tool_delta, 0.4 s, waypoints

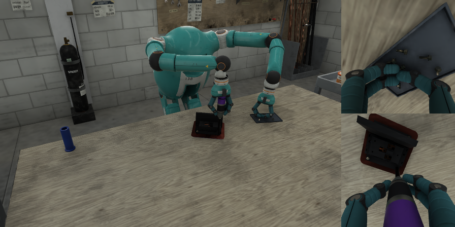R 218 525 984, 3 100 2, 98 -4 21, 21, tips 0 -20 145, 12 16 145, -12 20 145. L 488 660 1155, -16 98 -8, 78 8 -62, 0, tips 0 6 128, 12 -6 129, -12 -4 129. Base. Camera 664, -1 47 88, 100 3 0

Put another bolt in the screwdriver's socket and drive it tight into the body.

R500500507499500499485t500529486i500480492m500475489 L495498477500500500500t500498499i500501500m500501499 B500500500
